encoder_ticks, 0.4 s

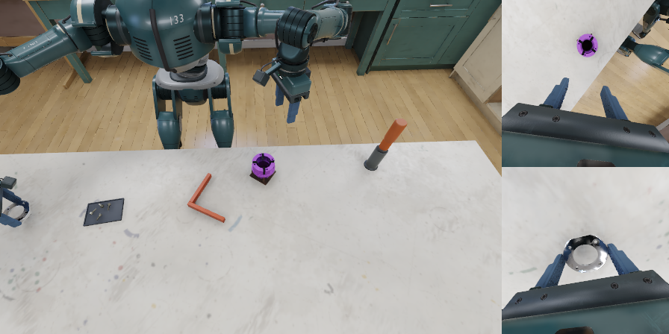R joints 85 49 -97 53 -86 79 -113, 565 -451 49, 0 0 -100, 89 45 0, 79. L joints 115 70 -92 105 -76 109 -33, 399 362 278, -1 0 -100, -94 -34 1, 60. Torso joints 318. Base. Camera 880 266 724, -56 0 -83, 2 100 -1
3013,2603,947,2646,1064,2952,759,79,3362,2849,998,3239,1188,3288,1667,60,318,0,0,2048

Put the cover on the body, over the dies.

3094,2651,961,2817,1051,3035,968,69,3361,2849,998,3239,1187,3288,1667,60,318,0,0,2048
